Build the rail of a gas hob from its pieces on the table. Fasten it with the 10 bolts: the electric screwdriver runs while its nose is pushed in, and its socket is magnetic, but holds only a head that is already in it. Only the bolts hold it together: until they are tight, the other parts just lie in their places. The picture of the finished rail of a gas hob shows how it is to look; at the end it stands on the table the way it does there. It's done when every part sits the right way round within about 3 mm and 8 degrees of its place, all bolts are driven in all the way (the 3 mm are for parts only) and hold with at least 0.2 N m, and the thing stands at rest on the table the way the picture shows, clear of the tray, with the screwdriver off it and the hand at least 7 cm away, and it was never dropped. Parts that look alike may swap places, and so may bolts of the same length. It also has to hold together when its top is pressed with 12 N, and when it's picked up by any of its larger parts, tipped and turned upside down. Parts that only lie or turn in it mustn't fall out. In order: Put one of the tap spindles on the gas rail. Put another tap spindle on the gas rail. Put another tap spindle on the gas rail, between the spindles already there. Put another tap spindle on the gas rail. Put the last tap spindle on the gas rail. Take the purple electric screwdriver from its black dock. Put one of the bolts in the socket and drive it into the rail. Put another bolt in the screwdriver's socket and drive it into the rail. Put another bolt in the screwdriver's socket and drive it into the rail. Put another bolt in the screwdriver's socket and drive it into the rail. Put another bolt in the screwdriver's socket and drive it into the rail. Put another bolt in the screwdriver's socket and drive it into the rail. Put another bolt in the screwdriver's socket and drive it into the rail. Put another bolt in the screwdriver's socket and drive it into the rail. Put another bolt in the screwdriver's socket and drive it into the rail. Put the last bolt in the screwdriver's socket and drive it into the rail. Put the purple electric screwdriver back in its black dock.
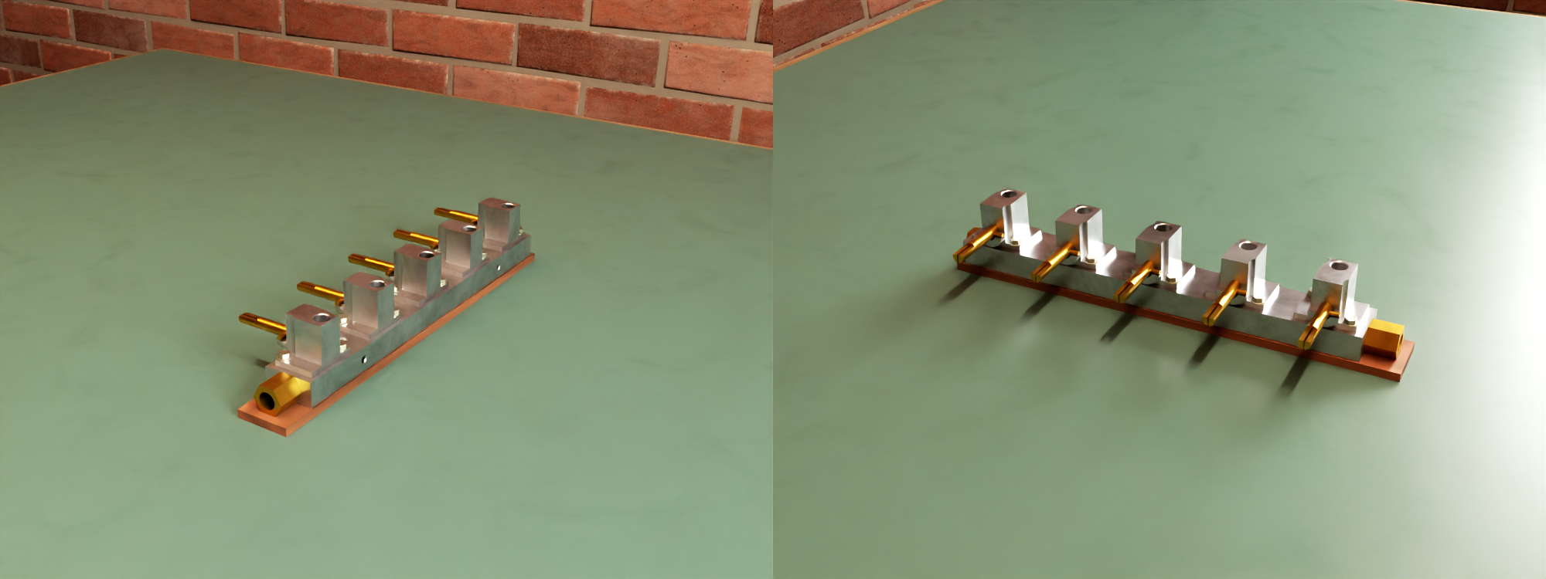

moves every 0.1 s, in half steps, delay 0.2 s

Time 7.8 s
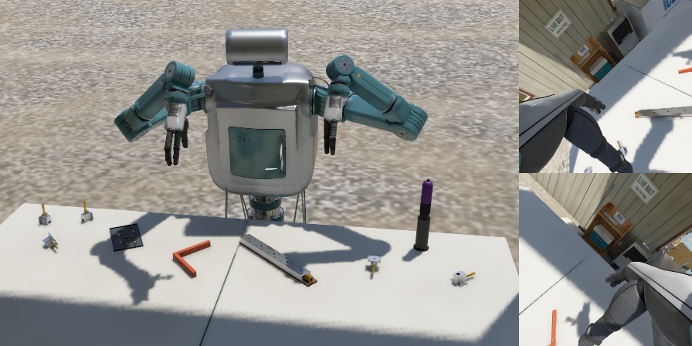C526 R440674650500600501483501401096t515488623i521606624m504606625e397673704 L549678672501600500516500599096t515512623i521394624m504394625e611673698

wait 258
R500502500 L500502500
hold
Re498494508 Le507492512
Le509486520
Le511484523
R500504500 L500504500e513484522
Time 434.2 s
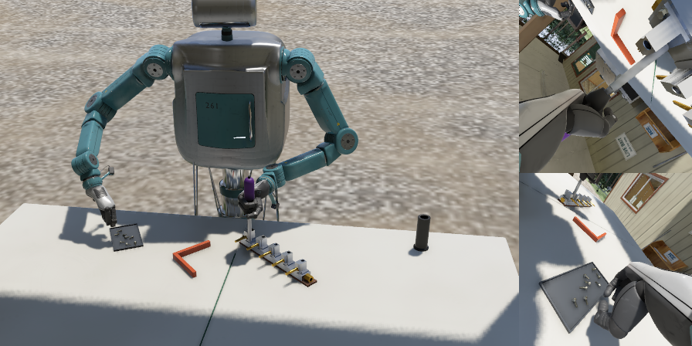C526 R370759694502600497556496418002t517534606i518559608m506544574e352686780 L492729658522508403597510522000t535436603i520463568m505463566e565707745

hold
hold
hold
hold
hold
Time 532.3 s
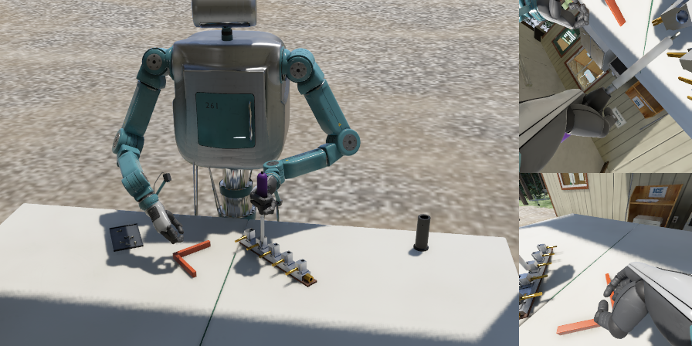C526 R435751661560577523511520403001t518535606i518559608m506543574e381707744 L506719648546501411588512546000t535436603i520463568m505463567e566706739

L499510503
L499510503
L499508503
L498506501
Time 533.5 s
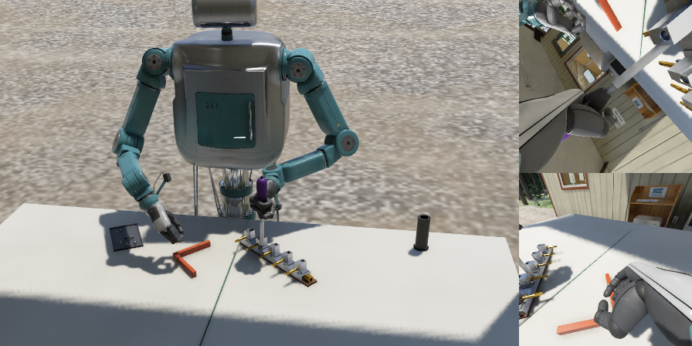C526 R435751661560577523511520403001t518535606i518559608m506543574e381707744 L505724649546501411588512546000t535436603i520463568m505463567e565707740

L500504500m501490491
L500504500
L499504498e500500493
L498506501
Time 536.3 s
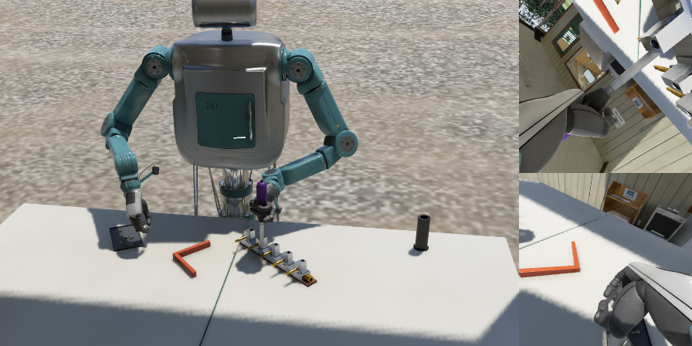C526 R403755682533594508487513402002t518535606i518560608m506543574e366702769 L505727649546501411588512546000t535436603i520463568m505463567e565707739

R421508551496514525500 L500510500
R425510551497514527500
R432510547498512524500
R440510540499512522500 L500508500
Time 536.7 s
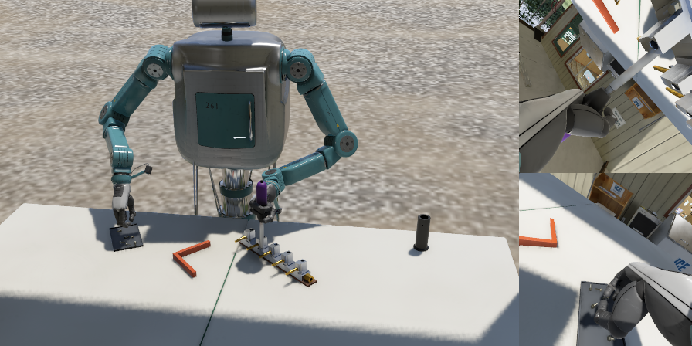C526 R385757693516599503475507404002t518535606i518560608m506543574e362696782 L505727649546501411588512546000t535436603i520463568m505463567e564707739

R453508530498510517500
R468506521498506513500
R484504512 L501508502
hold
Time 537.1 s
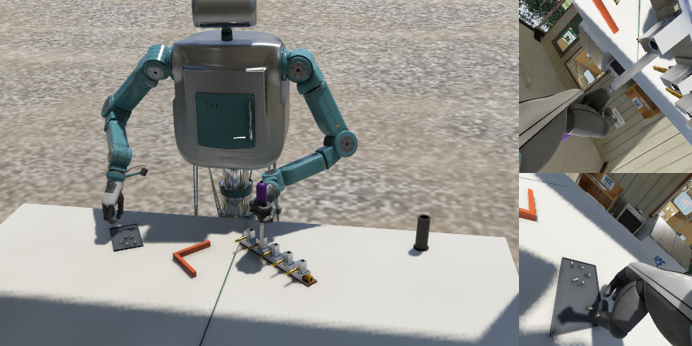C526 R373759700502600501467501406002t518535606i518560608m506543574e362693792 L505727649546501411588512546000t535436603i520463568m505463567e564707739

L501510502
hold
hold
L500508500
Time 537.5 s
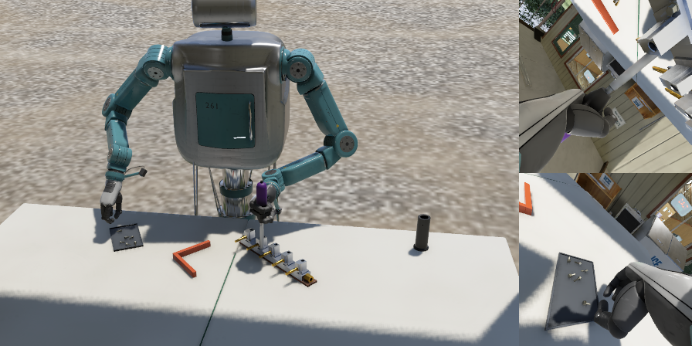C526 R372759701500600501466501406002t518535606i518560608m506543574e363692794 L505727649546501411588512546000t535436603i520463568m505463567e564707739

Li501492490
L500508500
hold
L501508502
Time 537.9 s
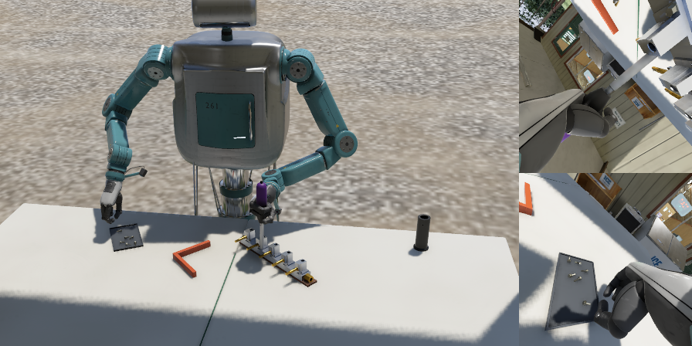C526 R372759701500600501466501406002t518535606i518560608m506543574e363692794 L505727649546501411588512546000t535436603i520463568m505463567e564707739

hold
L503508501
Lm501490491
hold
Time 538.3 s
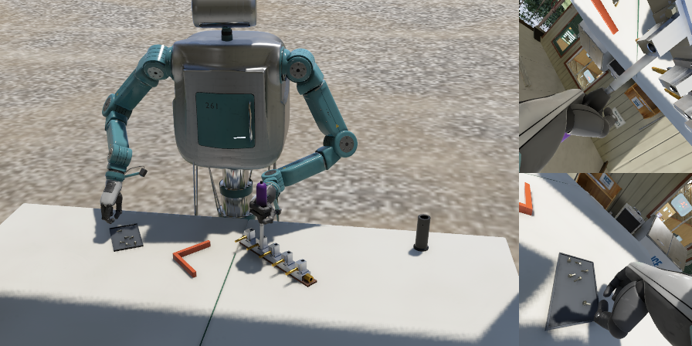C526 R372759701500600501466501406002t518535606i518560608m506543574e363692794 L505728649546501411588512546000t535436603i520463568m505463566e564708739

Li502492490
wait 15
Li501492490
hold
hold
hold
hold
hold
hold
Lm500491490
hold
hold
hold
hold
hold
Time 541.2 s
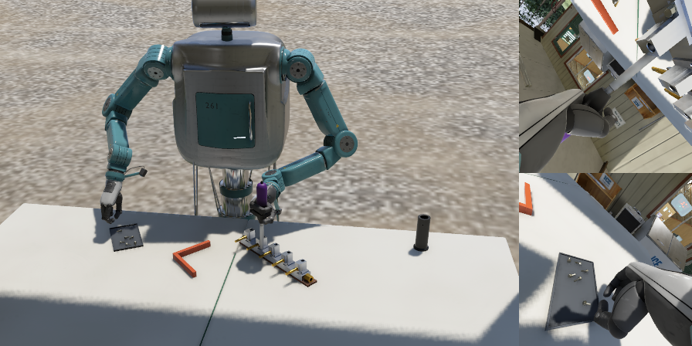C526 R372759701500600501466501406002t518535606i518560608m506543574e363692794 L505728649546501411588512546000t535436603i520463568m506463567e564707739

Li502492490
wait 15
Li501492490
hold
hold
hold
hold
hold
Lm501490491
hold
hold
hold
hold
Li502492490
hold
hold
hold
hold
hold
hold
hold
Lm500490490
hold
hold
hold
Li501492490
hold
L500508500
hold
hold
hold
hold
hold
hold
hold
hold
R502502499 Li502492490
R506514499501500502500 L503502501
R511528498501498502500 L501496502499500498500
R510538497 L501494502500500500500
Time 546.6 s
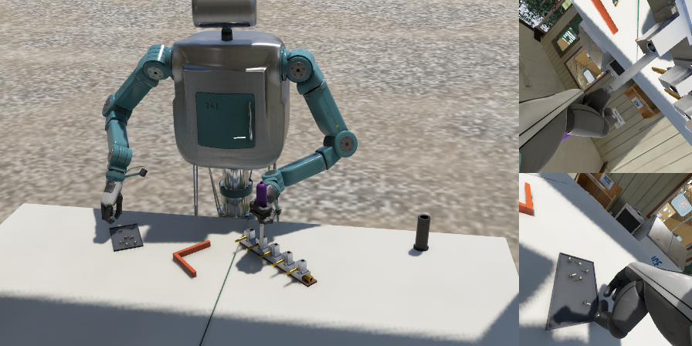C526 R372760701500600501466501406002t518535606i518560608m506543574e363692794 L505728649546501411588512546000t535436603i520463568m505463567e564707739

R505538497500498500500 L499492503
R502528499500498500500 L498488501
R501518502 L500484500
R501512502 L500490500
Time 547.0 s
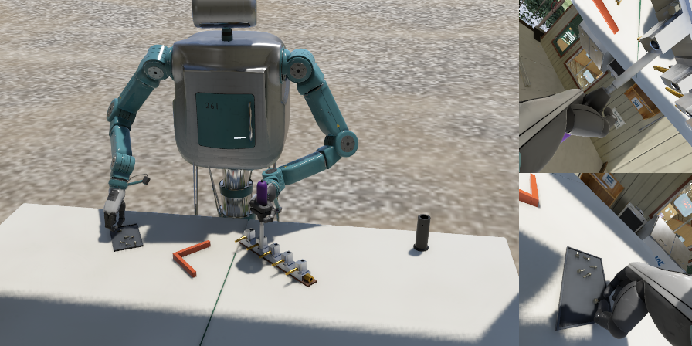C526 R374767701499600501467501405002t518535606i518560608m506543574e366696792 L505726649546502411588512546000t535436603i520463568m506463567e565707739

R502508499
hold
hold
hold
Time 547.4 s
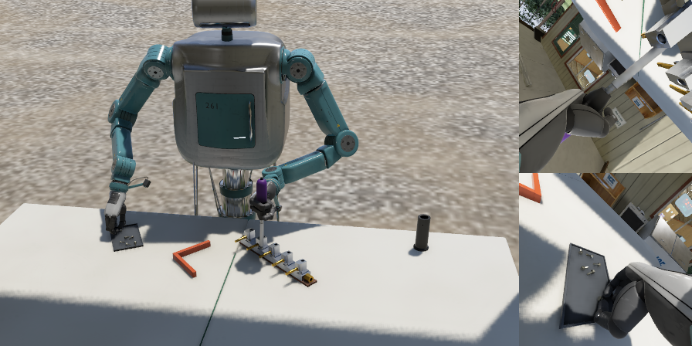C526 R374769701499600501468501405002t518535606i518560608m506543574e368697792 L505725649546501411588512546000t535436603i520463568m506463567e565707739

Li501492490
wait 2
R498504501
R500510500
R500514500
R501508502
R501504502
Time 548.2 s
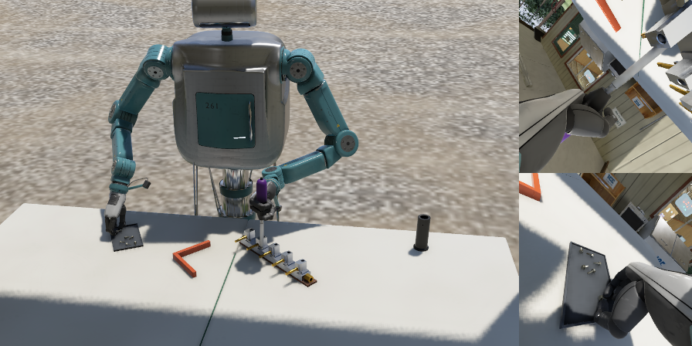C526 R374770701499600501468501405001t518535606i518559607m506543574e368697792 L505725649546501411588512546000t535436603i520463568m506463567e565707739

hold
hold
hold
Rt500501500
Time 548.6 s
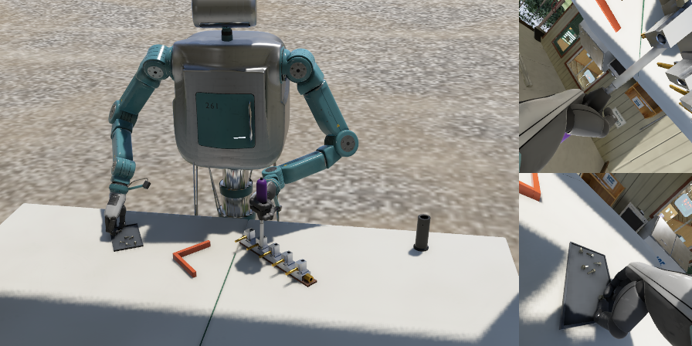C526 R374771701499600501468501405001t518535606i518559607m506543574e368698792 L505725649546501411588512546000t535436603i520463568m506463567e565707739

Rt500503499i500498500m500500499
Rt501505498i501496499m500500497
Rt501506498i501496498
Ri501497498m500500497
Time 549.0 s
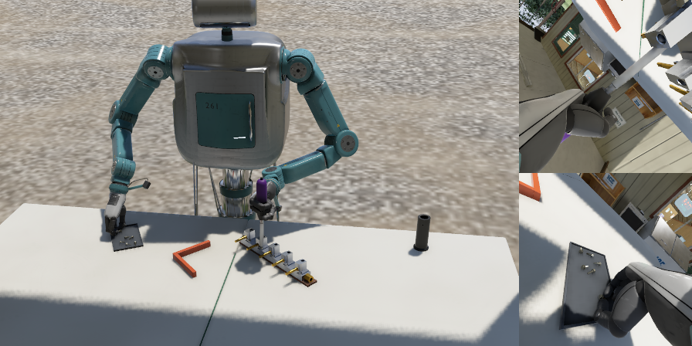C526 R374771701499600501468500405000t518537606i518558607m506543574e368698792 L505725649546501411588512546000t535436603i520463568m506463567e565707739

R500500500500500500500i500498499m500500497
Rt500502499m500500497
Rt500502499i500497500m500500497
Rt500503499m500500497
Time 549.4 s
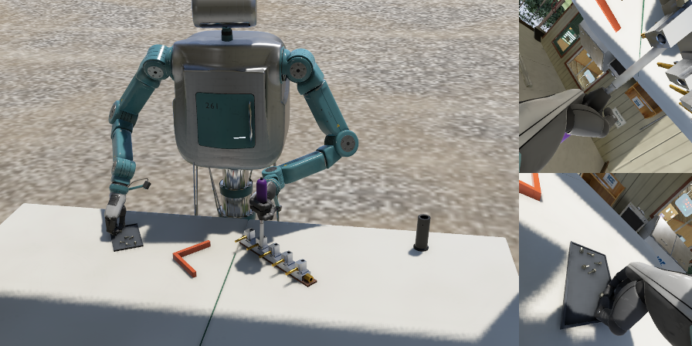C526 R374771701500600501468501405000t518540605i519555606m506543570e368698792 L505725649546501411588512546000t535436603i520463568m506463567e565707739

Rm500500497
Rt500502500i500499500m500500497 Li501492489
Rt499498501i499501501m500501498
Rt499500500i500499500m500500502
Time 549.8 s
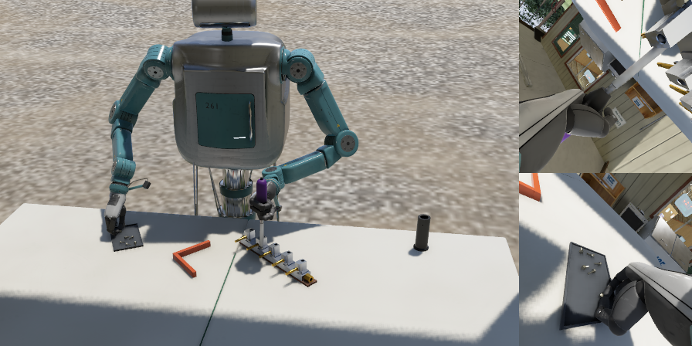C526 R374771700500600501468501405000t518540605i519555606m506544566e368698792 L505725649546501411588512546000t535436603i520463568m506463567e565707739

Rt500503499i501497499m500500502
R500504500t500503499i500498500m500500501
Ri500498499
Rt500504498i500497499m500501499
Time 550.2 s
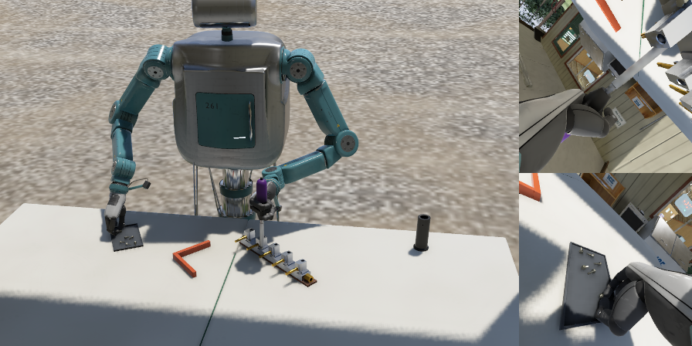C526 R374771700499600501468500405000t518540606i519555607m506544566e368698791 L505725649546501411588512546000t535436603i520463568m505463567e565707739

Rt501505498m500501498
Rt501505497i501496498
Rm500500498
hold
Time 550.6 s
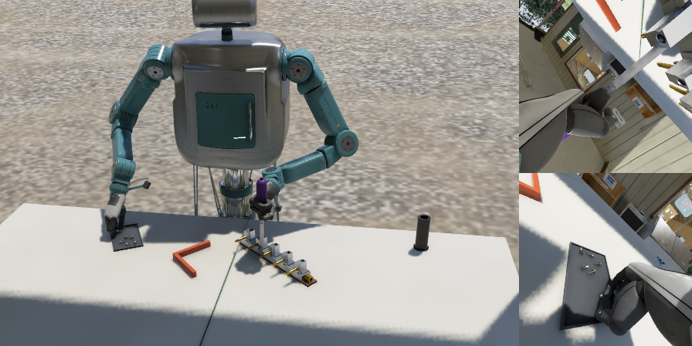C526 R374771700499600501468500405000t518540606i519554607m506545564e368698791 L505725649546501411588512546000t535436603i520463568m505463567e565707739

Rm500500499
Ri500496499
Li502492490
hold
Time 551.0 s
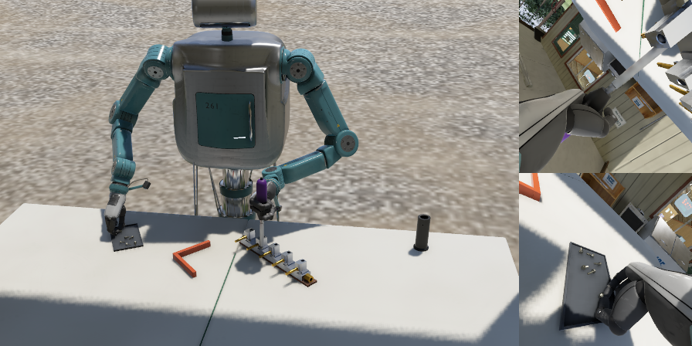C526 R374771700499600501468500405000t518540605i519554606m506545563e368698791 L505725649546501411588512546000t535436603i520463568m505463567e565707739

Re523514507
hold
hold
hold
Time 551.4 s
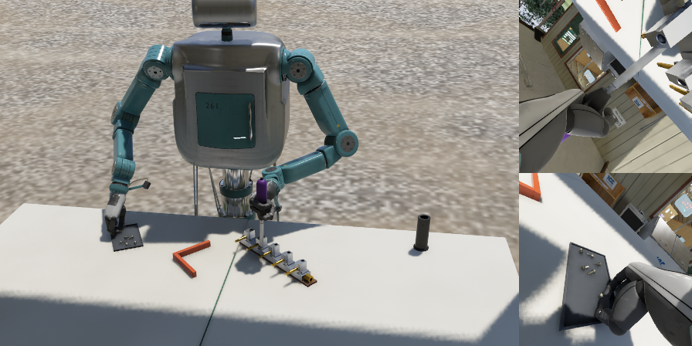C526 R374771700500600500468500405000t518540605i519554607m506545563e370699792 L505725649546501411588512546000t535436603i520463568m505463567e565707739

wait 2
L500498500
R498502501 L498490501
R498496501 L498482501
R500486500 L497472499503500505500
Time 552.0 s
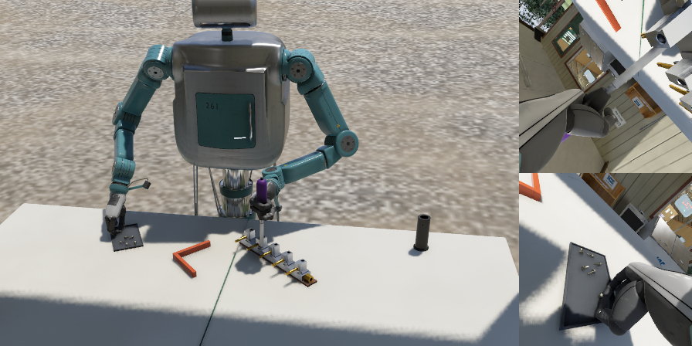C526 R374771700499600501468500405000t518540605i519554607m506545563e371699792 L505725649546501411588512546000t535436603i520463568m505463567e565707739

R503474498t500504498 L494466497504500511500
R513464490500498496500 L478480494508500525500
R527462482499498491500t500505498i501496498 L463500492512498537500i501492489
R543472470500498484500 L453518488515496545500
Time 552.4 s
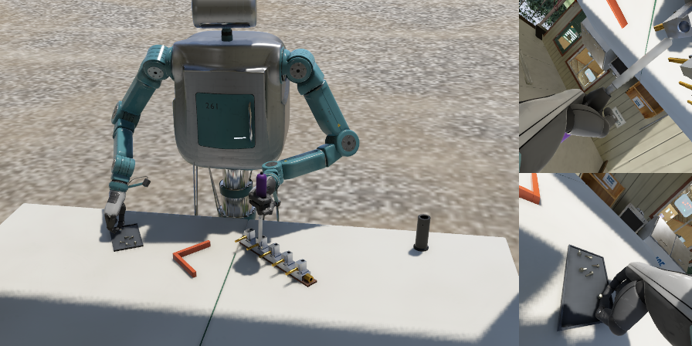C526 R374768700499600501468501405000t518540605i519554607m506545563e370698793 L504719649546504411588514546000t535436603i520463568m505463567e566707739

R557484459500496479500 L451528487515496549500
R568488453500494477500 L451532487516498551500
R571486451499494475500 L452532486516498551500
R571488451498494473500 L451532487515496554500e452512493
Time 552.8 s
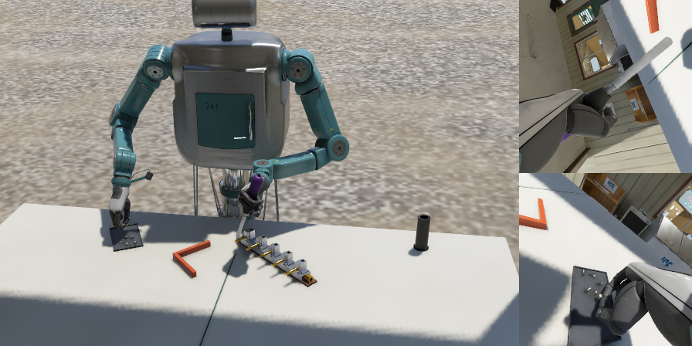C526 R383762694510600501470504405000t518541605i519554607m506545563e369700788 L495723647543526414579536550000t535436603i520463568m505463567e556711739

R569490452501494474500 L449534488515494554500
R571490451501494474500 L452534489515494549500
R576492451501494474500t501504498 L457530490512494544500
R580492451501494474500i501496497 L471518494509496532500
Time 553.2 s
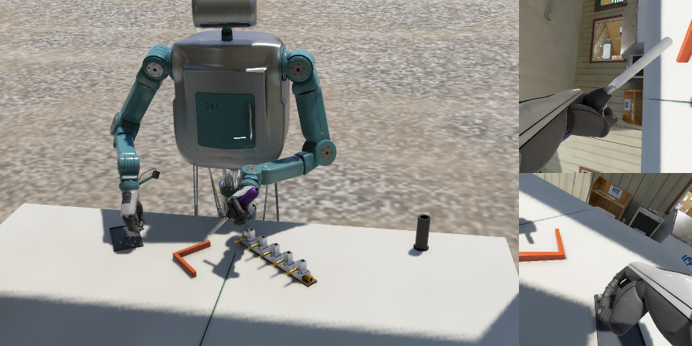C526 R399759684528596502475509403000t518541605i519554607m506545563e372705778 L484731644531550419558557558000t535436603i520463568m505463567e544714738

R581494452502494476500 L485510495507498519500
R574494452502494476500 L492506498503500510500
R567494452502494476500 L493504500501500506500
R568494453503494477500 Li501492490
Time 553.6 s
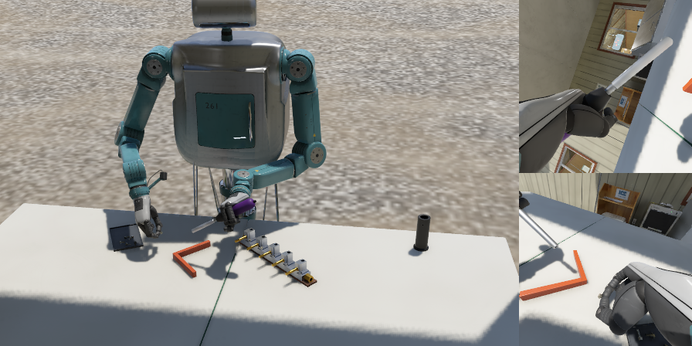C526 R417757673546589505482514403000t518541605i520554607m506545563e378709766 L477737642521561424541565564000t535436603i520463568m505463567e537715738

R568492458504496479500
R556488469503498485500
R540486481499498491500i500495497
R524488490
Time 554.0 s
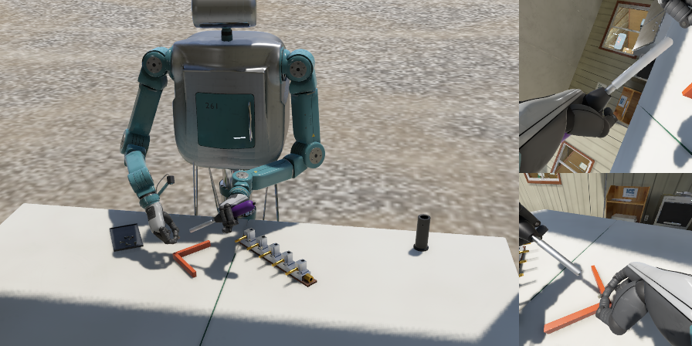C526 R432755663560580509489519402000t518541605i520554607m506545563e385711754 L476737642519562424539566564000t535436603i520463568m505463567e536716738

R516490495501500497500
R512492497
R508496498
hold
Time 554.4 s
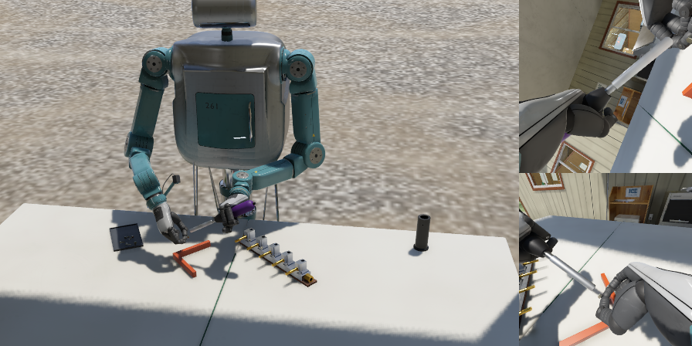C526 R439753661563577510491520402000t518541605i519554607m506545563e389712750 L476737642519562424539566564000t535436603i520463568m505463567e536716738

hold
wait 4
Rt501507497i502492496
Rt502512493i503488492m500500501 Li502492490
Rt502514491i503486490
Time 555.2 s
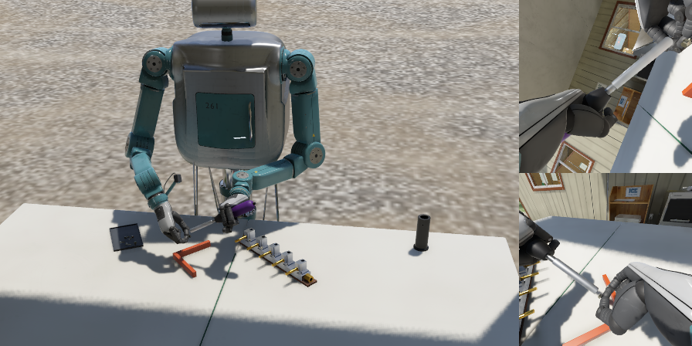C526 R440752660564577510491520402000t518541605i519554607m506545563e389712750 L476737642519562424539566564000t535436603i520463568m505463567e537716738

Rt502515491i502485489m500501500
Rm500500499
hold
hold
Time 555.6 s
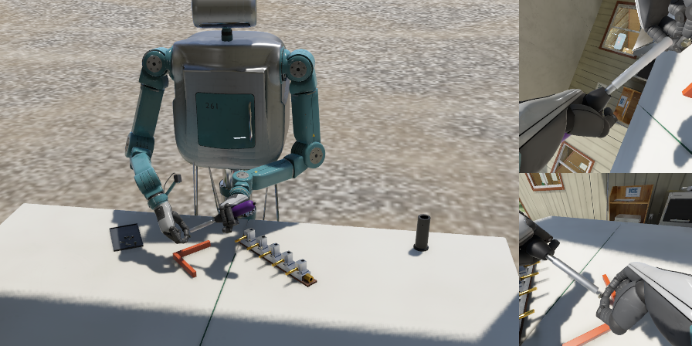C526 R440752660564577510491520402000t518542605i519554607m506545564e389712750 L476737642519562424539566564000t535436603i520463568m505463567e536716738

hold
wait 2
Ri503485489 Lm500490491
Rt502514492
hold
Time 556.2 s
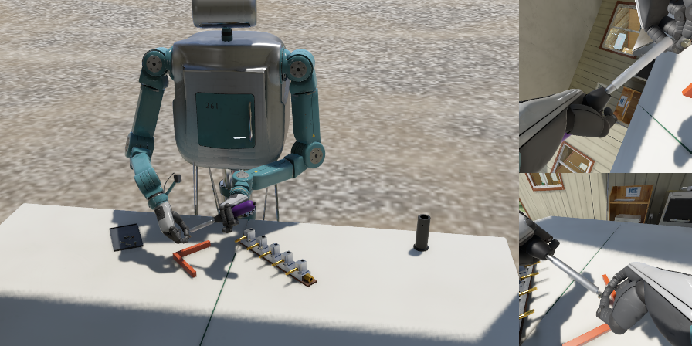C526 R440752660564577510491520402000t518542605i520554608m506545563e389712750 L476737642519562424539566564000t535436603i520463568m505463567e536716738

hold
hold
Li501492489
hold
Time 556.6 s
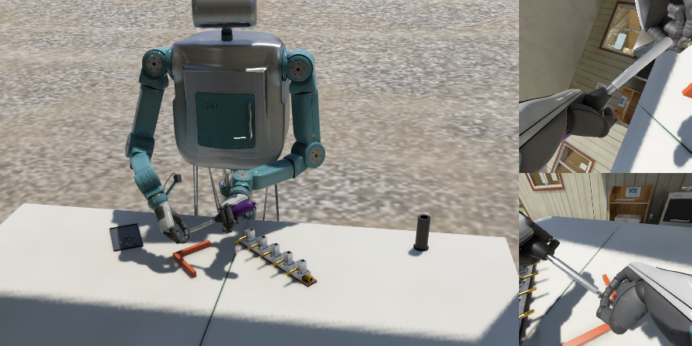C526 R440752660564577510491520402000t518542606i519554608m506545563e389712750 L476737642519562424539566564000t535436603i520463568m505463567e536716738

hold
hold
hold
hold
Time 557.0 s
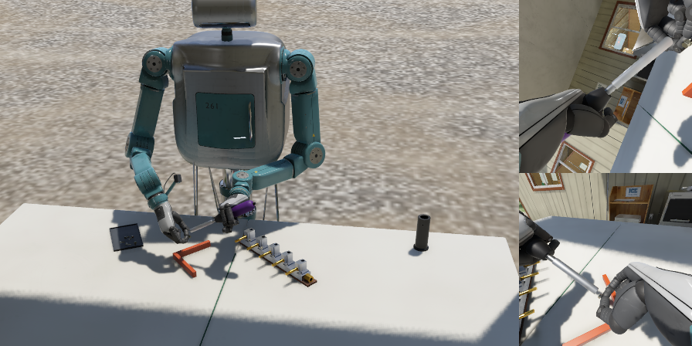C526 R440752660564577510491520402000t518542606i519554608m506545563e389712750 L476737642519562424539566564000t535436603i520463568m505463567e536716738

hold
Lm500490490
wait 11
Ri504485488
hold
hold
Lm501490490
hold
hold
hold
hold
hold
hold
hold
hold
hold
R497492502
R492480507
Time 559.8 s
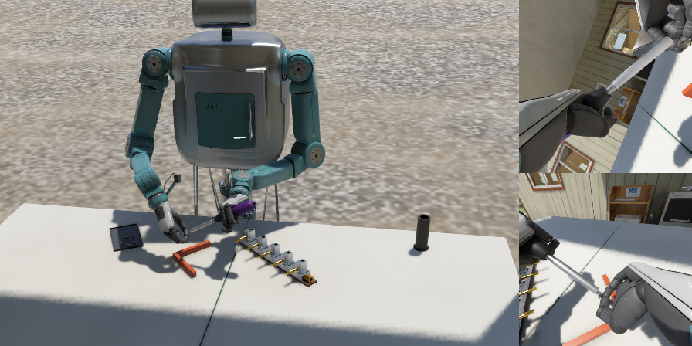C526 R440752660564577510491520402000t518542606i519554608m506545563e389712750 L476737642519562424539566564000t535436603i520463568m506463567e536716738

R492480507
R497486502 Li502492490m500490490
R502490499
R504492500
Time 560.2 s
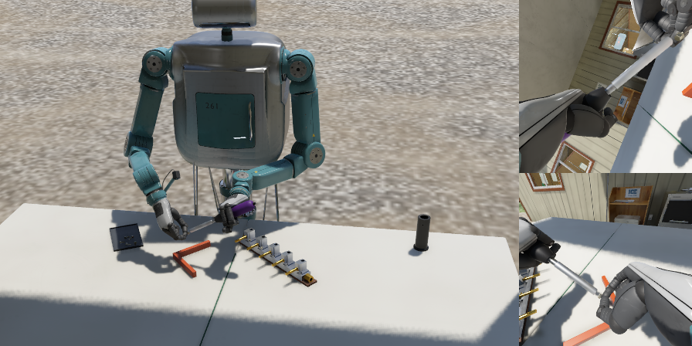C526 R438749661563577510491520402000t518542606i519554608m506545563e388712751 L476737642519562424539566564000t535436603i520463568m506463567e536716738

R507496500 Li501492490
R512496500t503513492
R513494499
R512492497
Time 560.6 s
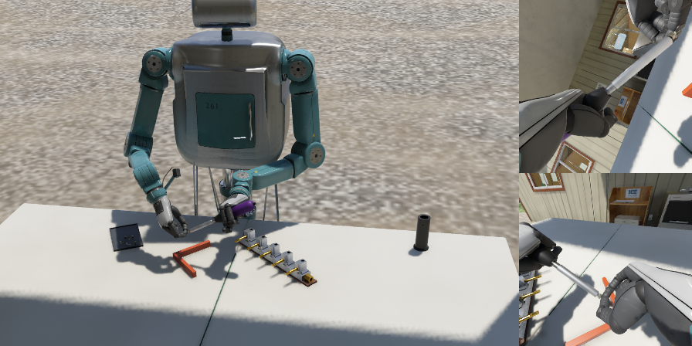C526 R439748661564577510491520402000t518542606i519554608m506545563e388712750 L476737642519562424539566564000t535436603i520463568m506463567e536716738

R514490496
R519490496t502513492
R519490496
R514490496
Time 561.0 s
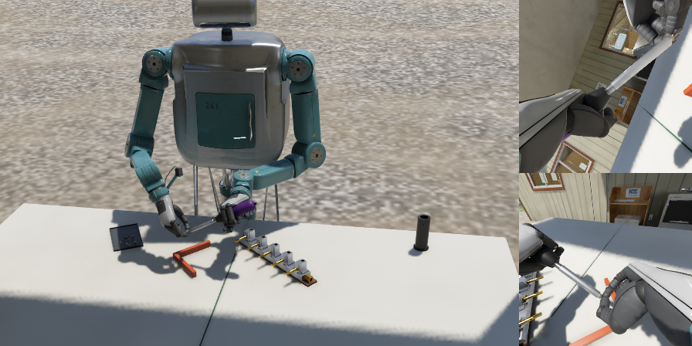C526 R441747661563577510491521403000t518542606i519554608m506545563e389712750 L477737642519562424539566564000t535436603i520463568m505463567e537715737

R511492498
R509494499t503513492
R504496500
R498500501i504484487
